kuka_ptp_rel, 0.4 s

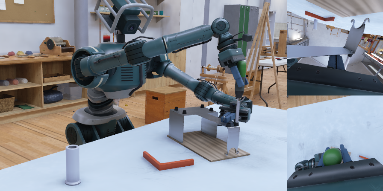R joints 105 5 -81 44 -103 85 -147, 675 -62 277, 47 4 -88, 9 -100 0, 32. L joints 63 14 -58 51 -39 56 -87, 614 -50 130, 9 -99 -5, 100 9 -1, 2. Torso joints 266. Base. Camera 1180 -1194 465, -63 75 -20, 76 65 2

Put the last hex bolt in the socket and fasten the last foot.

R: PTP_REL {A1 2.01, A2 -1.11, A3 0.57, A4 -2.29, A5 0.76, A6 1.56, A7 -1.23}
R: GRIP(0.0)
L: PTP_REL {A1 -0.01, A2 -0.06, A3 -0.03, A4 0.04, A5 -0.04, A6 -0.10, A7 0.02}
L: GRIP(0.0)
